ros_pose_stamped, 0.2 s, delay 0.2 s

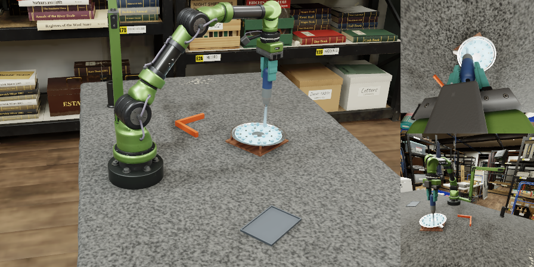R 483 194 992, 4 0 -100, 21 -98 1, 34. Camera -90 -1337 1534, 19 88 -43, 98 -21 1
pose: {position: {x: 0.4833, y: 0.1938, z: 0.9917}, orientation: {x: 0.994, y: 0.106, z: 0.019, w: 0.004}}
gripper: {position: 0.0336}

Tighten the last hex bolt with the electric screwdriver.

pose: {position: {x: 0.4833, y: 0.1940, z: 0.9838}, orientation: {x: 0.994, y: 0.106, z: 0.019, w: 0.004}}
gripper: {position: 0.0009}
